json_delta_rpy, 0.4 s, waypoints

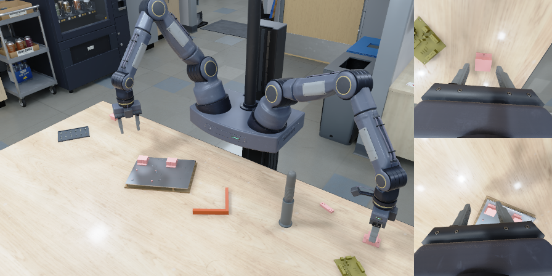R 421 -318 151, -1 0 -100, -84 55 1, 58. L 290 687 46, 1 1 -100, -99 -13 -1, 62. Base. Camera 1331 799 1007, -66 -51 -54, -60 80 -2

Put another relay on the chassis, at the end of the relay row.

{"right": {"position": {"x": 0.0, "y": 0.2, "z": 0.0}, "rotation": {"roll": 0.1, "pitch": 0.0, "yaw": 0.0}}, "left": {"position": {"x": 1.1, "y": -0.3, "z": -26.5}, "rotation": {"roll": -0.1, "pitch": 0.1, "yaw": 0.0}}, "base": {"forward": 0.1, "left": -0.2, "turn_left": 0.0}}
